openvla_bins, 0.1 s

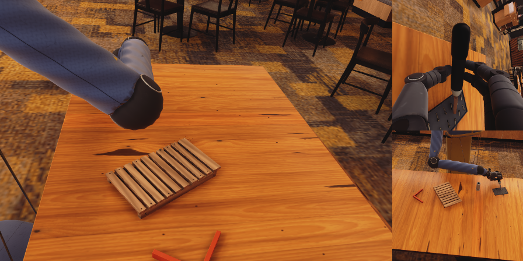R -422 -214 1315, -61 15 78, 2 -98 20, 22, tips 0 -22 175, 15 22 177, -15 22 177. Base. Camera 708, 10 -81 -58

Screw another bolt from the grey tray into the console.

132 127 129 128 128 128 13 128 128 128 128 128 128 128 128 128 128 128 128
